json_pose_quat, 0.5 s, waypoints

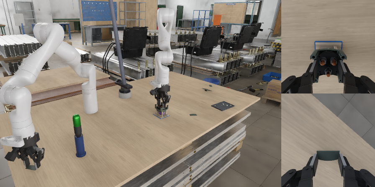R 421 -781 47, 0 0 -100, -79 -62 0, 43. L 405 7 84, 0 -1 -100, -100 5 -1, 44. Camera 1219 -855 645, -71 59 -38, 64 77 1
{"right": {"position": [0.421, -0.781, 0.047], "rotation": [0.000, 0.900, -0.437, 0.002], "gripper": 0.043}, "left": {"position": [0.405, 0.007, 0.084], "rotation": [0.002, 0.690, -0.724, 0.006], "gripper": 0.044}}

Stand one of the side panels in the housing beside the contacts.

{"right": {"position": [0.306, -0.659, 0.080], "rotation": [-0.090, 0.979, -0.182, -0.016], "gripper": 0.034}}
